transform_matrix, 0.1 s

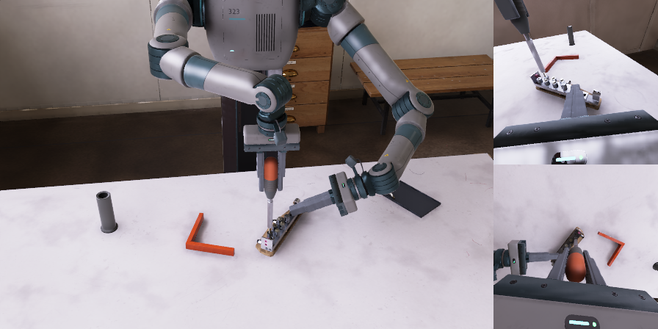R 721 34 200, -3 0 -100, 3 -100 0, 35. L 629 109 42, 2 -92 -39, -100 -2 0, 0. Base. Camera 1829 -33 1032, -82 1 -57, 1 100 -1
right matrix: 0.999 0.027 -0.029 0.721 0.027 -1.000 0.004 0.034 -0.029 -0.005 -1.000 0.200; gripper: 0.035
left matrix: 0.011 -1.000 0.022 0.629 -0.394 -0.025 -0.919 0.109 0.919 0.001 -0.394 0.042; gripper: 0.000
base: 0.000 0.000 0.000

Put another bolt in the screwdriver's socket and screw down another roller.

right matrix: 0.999 0.027 -0.029 0.722 0.027 -1.000 0.003 0.034 -0.029 -0.004 -1.000 0.194; gripper: 0.025
left matrix: 0.013 -1.000 0.020 0.628 -0.405 -0.024 -0.914 0.109 0.914 0.004 -0.405 0.037
